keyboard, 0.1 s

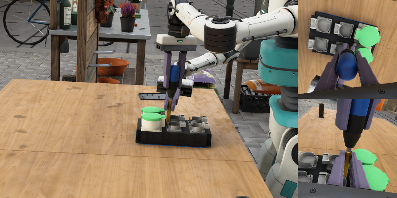R 100 491 1640, -16 27 -95, -99 -5 15, 12. L 104 410 1640, -3 100 0, -93 -2 -36, 36. Base. Camera 1363, 2 27 96, 100 -6 0

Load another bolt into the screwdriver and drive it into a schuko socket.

R> d1 q3 x12 L> x10
